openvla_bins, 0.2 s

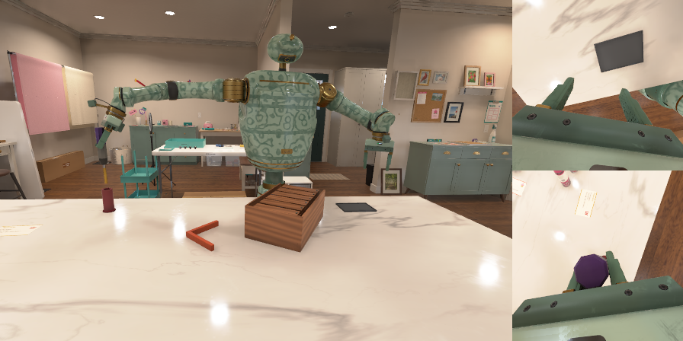R -604 -99 996, -41 91 -8, -59 -20 79, 30. L 531 -16 1142, -3 97 23, -93 -12 36, 80. Base. Camera 417, 2 -97 -23

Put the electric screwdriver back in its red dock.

128 129 128 128 128 128 1 128 128 128 128 128 128 185 128 128 128
